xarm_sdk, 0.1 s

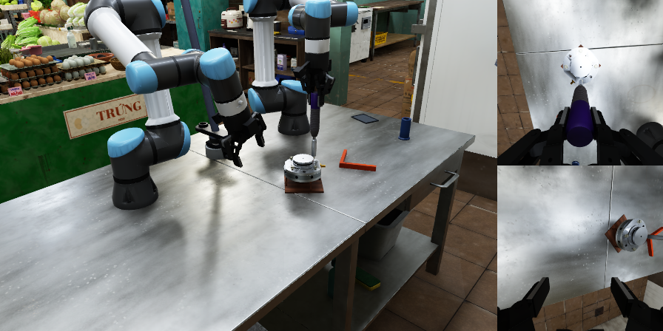R 463 -264 231, -1 34 -94, 1 94 34, 85. L 427 81 297, 1 0 -100, -100 6 -1, 31. Camera 1184 -959 673, -65 62 -43, 70 71 -4
right.set_servo_cartesian([463.2, -263.9, 231.1, 160.0, -0.7, 179.7])
right.set_gripper_position(846)
left.set_servo_cartesian([427.4, 80.8, 296.7, -179.5, -0.1, -93.6])
left.set_gripper_position(307)

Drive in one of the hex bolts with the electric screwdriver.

right.set_servo_cartesian([463.2, -263.8, 231.1, 160.0, -0.7, 179.7])
left.set_servo_cartesian([427.4, 80.8, 296.7, -179.5, -0.2, -93.6])
left.set_gripper_position(0)
